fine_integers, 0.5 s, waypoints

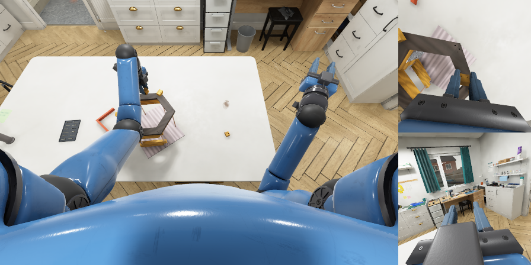R 557 -439 493, 90 -42 8, -42 -91 0, 40. L 661 291 245, 8 2 -100, 91 -41 6, 23. Base. Head 0 64. Camera 93 0 900, 44 0 -90, 0 -100 0
55730,-43851,49282,18871,-4133,20522,4050,66095,29059,24488,26120,17005,1223,2338,0,0,0,10,11187

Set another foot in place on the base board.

55648,-43849,49287,18868,-4139,20526,4050,61114,26803,24630,25058,14944,9594,0,-1,-14,-2,38,11187
